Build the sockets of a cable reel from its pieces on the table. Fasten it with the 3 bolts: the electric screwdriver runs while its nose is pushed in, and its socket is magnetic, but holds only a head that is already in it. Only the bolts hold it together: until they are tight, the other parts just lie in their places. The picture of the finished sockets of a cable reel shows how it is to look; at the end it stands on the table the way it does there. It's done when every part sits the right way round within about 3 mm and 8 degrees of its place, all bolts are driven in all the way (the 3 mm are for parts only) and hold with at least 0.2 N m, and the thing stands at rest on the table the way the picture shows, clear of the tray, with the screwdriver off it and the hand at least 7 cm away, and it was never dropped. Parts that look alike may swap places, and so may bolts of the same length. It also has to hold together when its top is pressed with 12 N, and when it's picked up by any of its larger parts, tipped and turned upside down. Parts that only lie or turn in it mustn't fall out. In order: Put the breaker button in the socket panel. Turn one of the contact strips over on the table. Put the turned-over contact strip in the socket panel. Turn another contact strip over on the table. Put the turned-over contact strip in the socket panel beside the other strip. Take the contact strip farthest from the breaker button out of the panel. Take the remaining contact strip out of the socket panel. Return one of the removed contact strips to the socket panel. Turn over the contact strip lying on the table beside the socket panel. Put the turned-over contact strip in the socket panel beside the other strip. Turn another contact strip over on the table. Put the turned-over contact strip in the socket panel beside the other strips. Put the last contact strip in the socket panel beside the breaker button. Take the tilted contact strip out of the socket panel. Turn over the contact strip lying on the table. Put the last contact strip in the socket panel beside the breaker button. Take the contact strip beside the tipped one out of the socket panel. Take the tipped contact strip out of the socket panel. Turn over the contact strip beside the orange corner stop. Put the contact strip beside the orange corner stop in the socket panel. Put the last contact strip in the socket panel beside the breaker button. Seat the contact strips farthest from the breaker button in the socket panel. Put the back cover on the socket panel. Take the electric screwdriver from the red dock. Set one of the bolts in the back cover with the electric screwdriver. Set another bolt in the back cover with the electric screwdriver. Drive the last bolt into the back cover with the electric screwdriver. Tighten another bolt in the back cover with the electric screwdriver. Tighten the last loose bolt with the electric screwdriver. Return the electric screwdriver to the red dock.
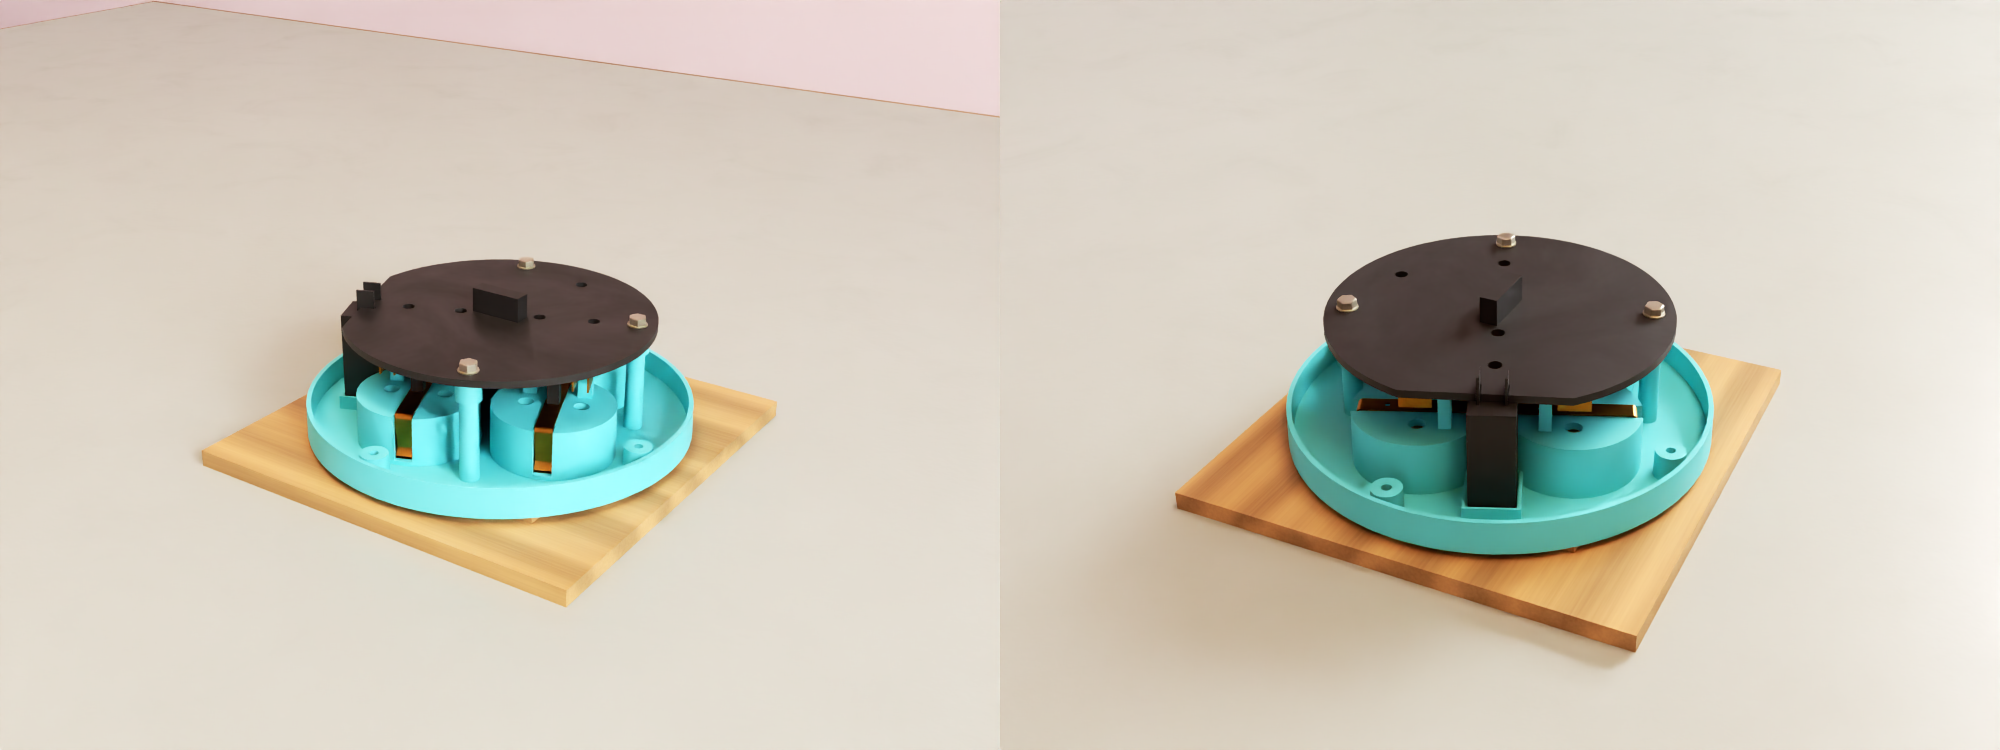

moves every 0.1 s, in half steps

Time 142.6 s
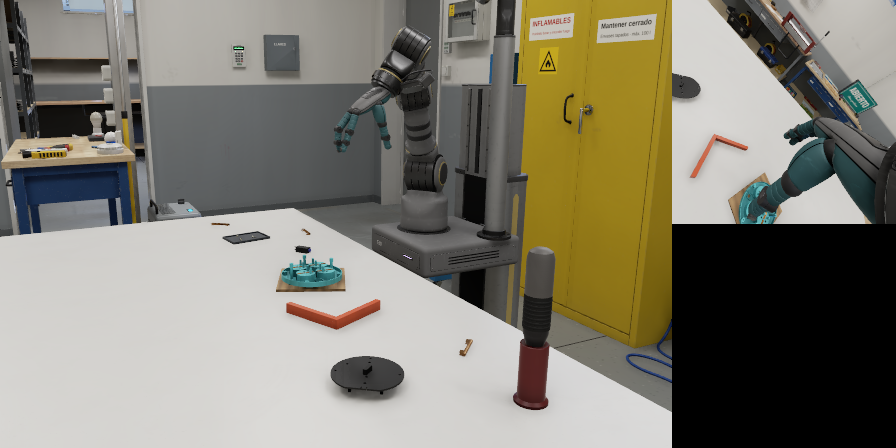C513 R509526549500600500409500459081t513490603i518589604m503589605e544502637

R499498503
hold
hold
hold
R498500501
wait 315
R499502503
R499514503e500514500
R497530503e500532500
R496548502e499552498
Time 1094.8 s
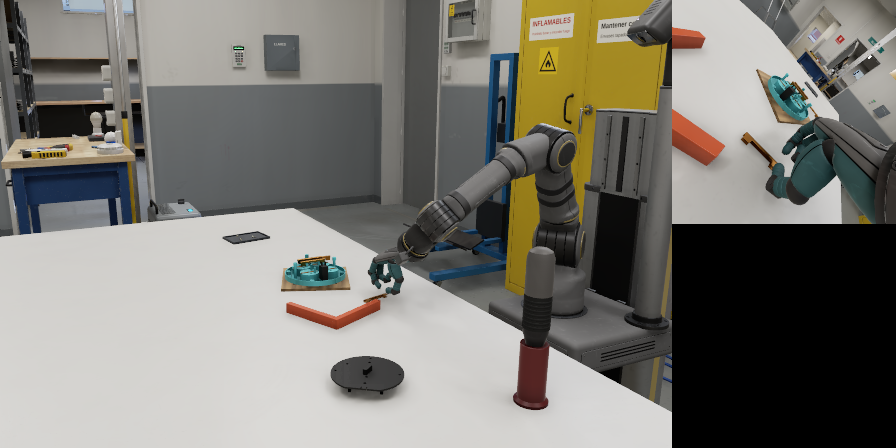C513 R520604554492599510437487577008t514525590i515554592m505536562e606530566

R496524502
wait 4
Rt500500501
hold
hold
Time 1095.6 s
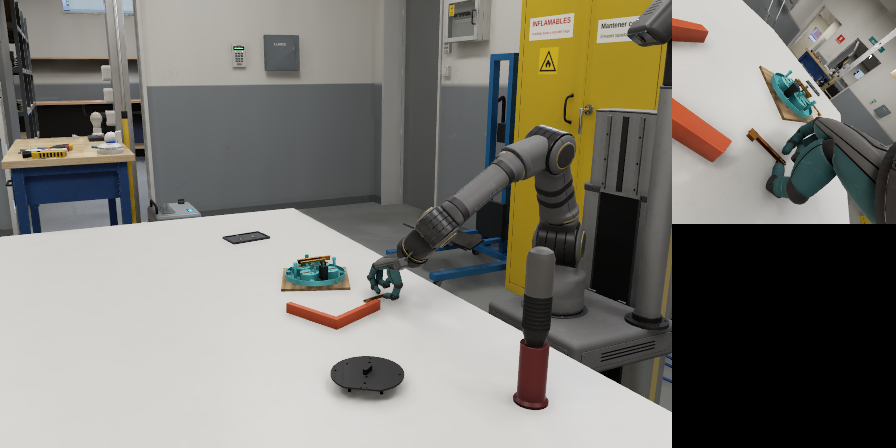C513 R520606554492599510437487577008t515525591i515554592m505536562e605531565

hold
hold
hold
hold
hold
hold
hold
Rt500499501
hold
hold
hold
Rt500499500
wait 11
Rt500499501
hold
hold
hold
hold
hold
hold
hold
R499500503499500498500
hold
R498502505
R498502505
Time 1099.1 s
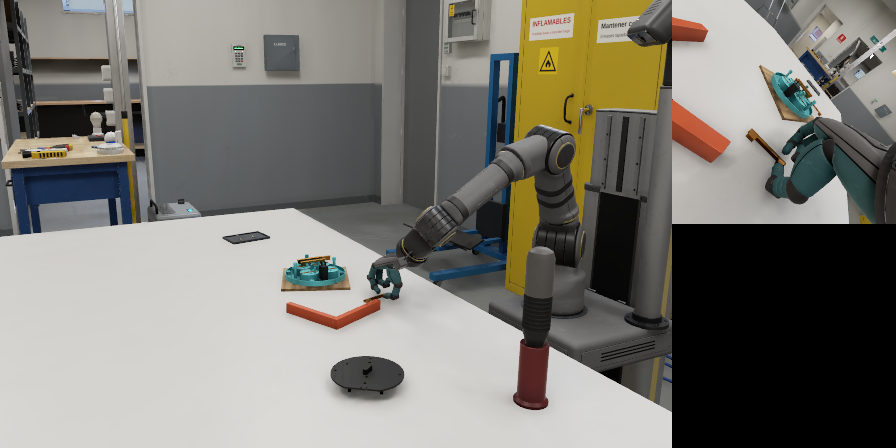C513 R520606554492599509437488577008t515525591i515554592m505536562e605530565

R497502508
R497500508
R497498508
R496496506t500501499
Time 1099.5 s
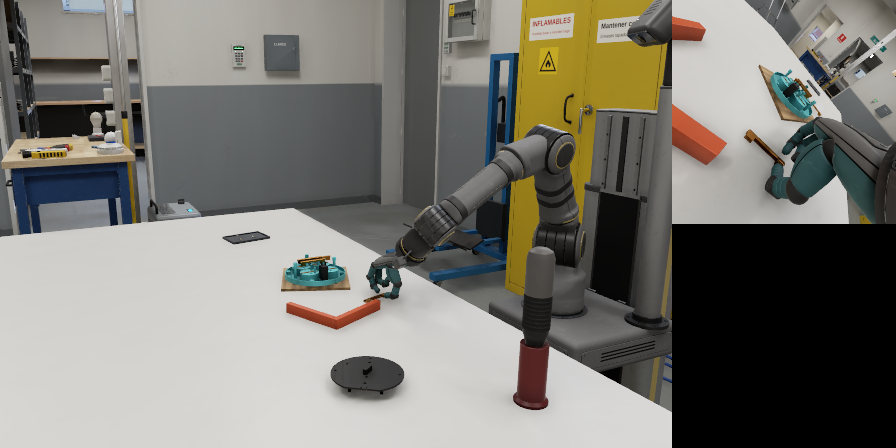C513 R519606555493599509437488577009t515524591i515554592m505536562e605530566

R496496506
R495494504t500501500
R495494504
R495494504
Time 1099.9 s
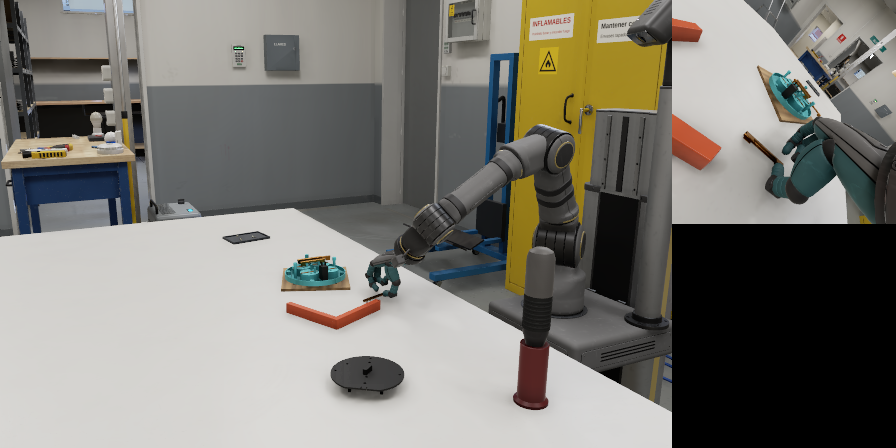C513 R519605556493599509437488577008t515525591i515554592m505536562e605530566

R495494504
hold
R496496506
R496496506
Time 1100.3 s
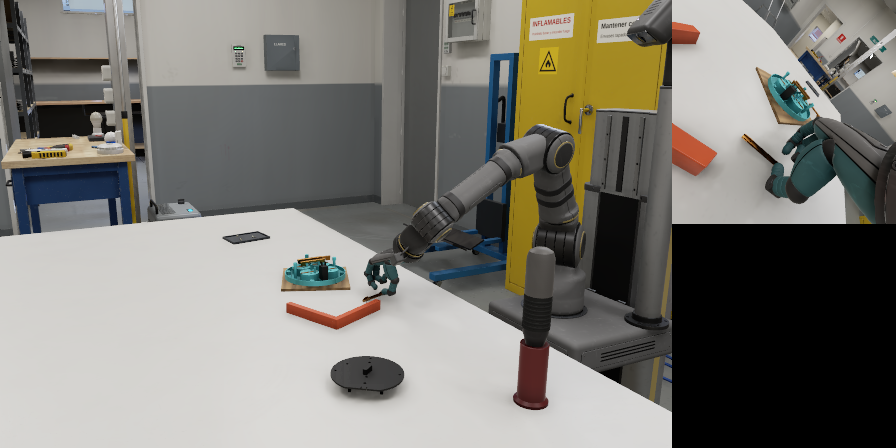C513 R518604556492599509437488577008t515525591i515554592m505536562e605530566

R496496506
R495496504
R495496504
R496498506
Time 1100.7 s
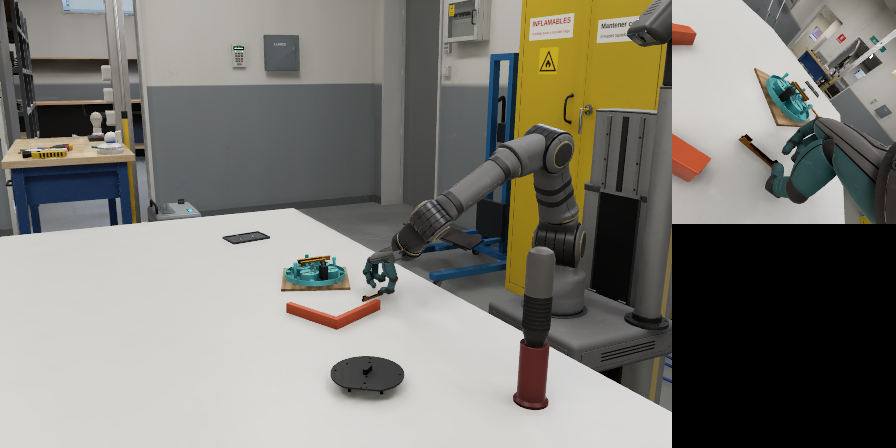C513 R518603557492599509437488577008t515525591i515554592m505536562e605530567

R496498506
hold
R495496504
R497494503499502498500
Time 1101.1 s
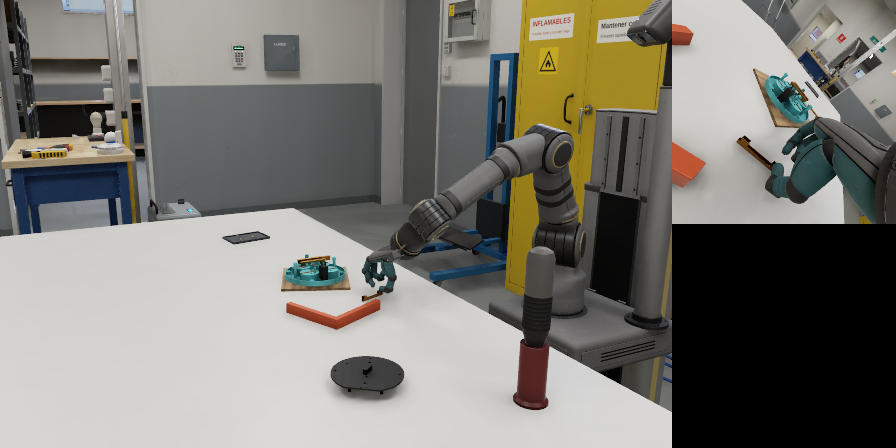C513 R517603558492599509437488577008t515525591i515554592m505536562e604530567

R502484504500502494500
R505474502498502486500
R510464498495502472500
R513464495493502462500
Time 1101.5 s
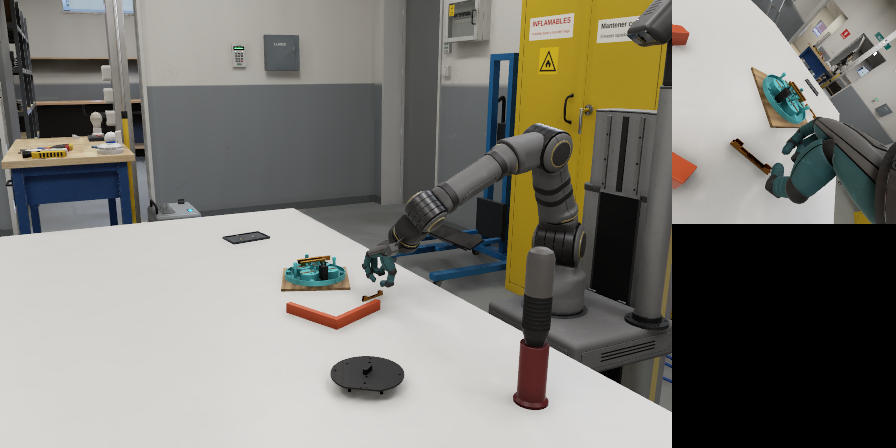C513 R518600558500600509437493577008t515525591i515554592m505536562e604530568

R510470494493502462500
R507480495495500472500
hold
R502496499
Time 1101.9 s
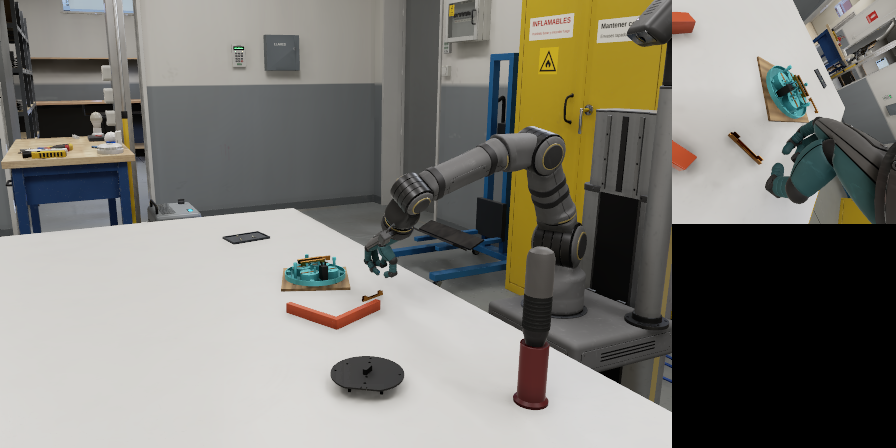C513 R520596557517598506438506578008t515525591i515554592m505536562e600531568

R500498500499500498500
hold
hold
hold
hold
hold
hold
hold
hold
hold
R500500500
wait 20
R501496502
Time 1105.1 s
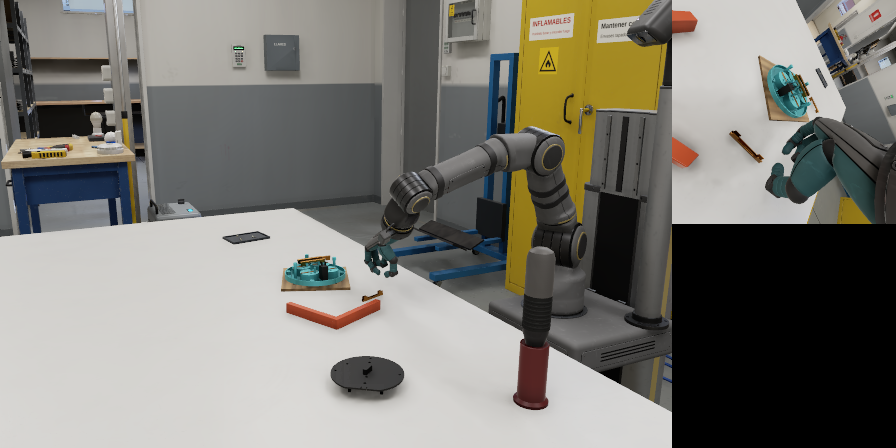C513 R520595557518598505438507578008t515525591i515554592m505536562e600531567

R501486502
R501474502
R499460503
R499456503
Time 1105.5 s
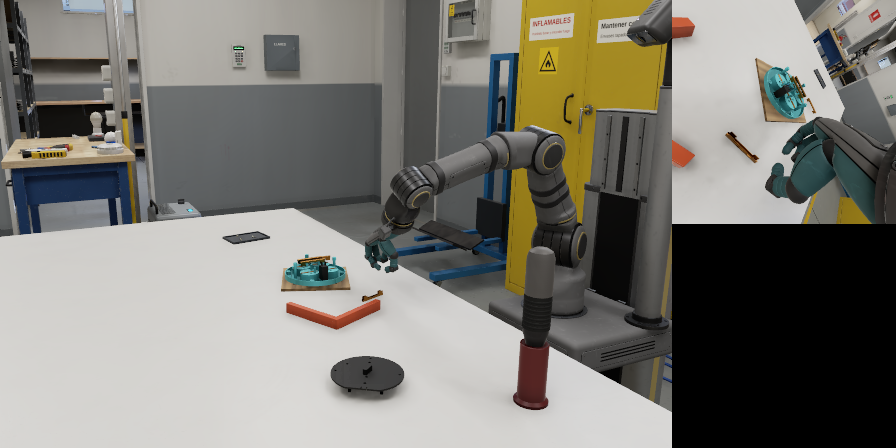C513 R520592557518598505438507578008t515525591i515554592m505536562e601531568

R498460501
R498472501
hold
hold
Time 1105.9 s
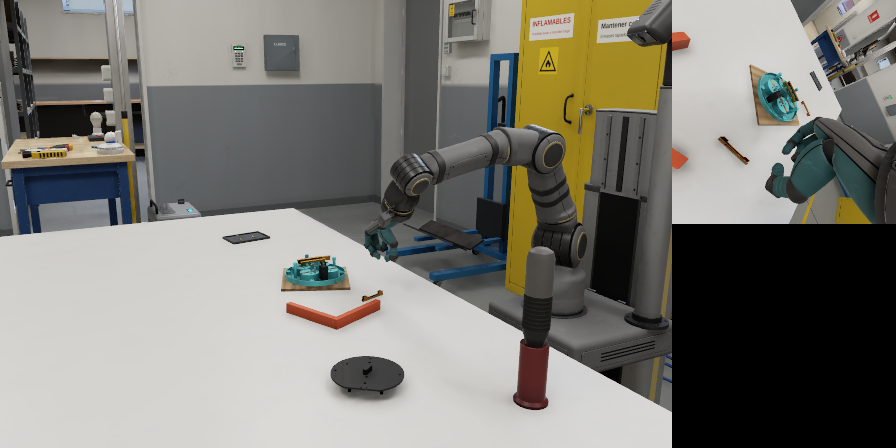C513 R520587557518598505438507578008t515525591i515554592m505536562e601531569

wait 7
Rt500499501i500501502
Rt500494506i498508508
Rt500481513i498521513
Rt500474512i498529509
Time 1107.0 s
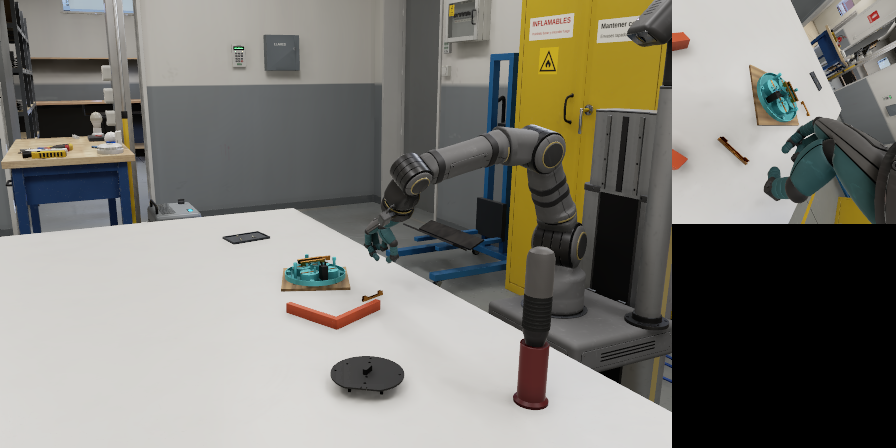C513 R520587557518598505438507578020t515518598i513564601m505537562e601531569

R500498500t499474506i500524503
Rt498483500
Rt498490498i501505499
hold
